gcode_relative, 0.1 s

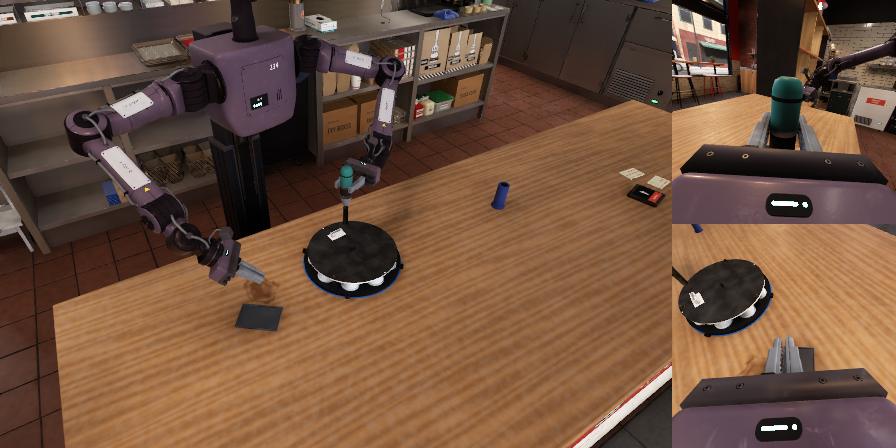R 536 -368 140, 51 57 -65, 73 -68 -3, 5. L 501 -19 235, 23 -97 4, -97 -23 2, 36. Base. Camera 1197 -748 928, -55 54 -64, 70 71 0

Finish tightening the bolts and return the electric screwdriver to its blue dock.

T1 G91 G1 X0.0 Y0.0 Z0.0 A0.0 B0.0 C0.0 S7.3
T2 G91 G1 X13.6 Y4.7 Z0.4 A0.0 B0.1 C4.1 S1.0
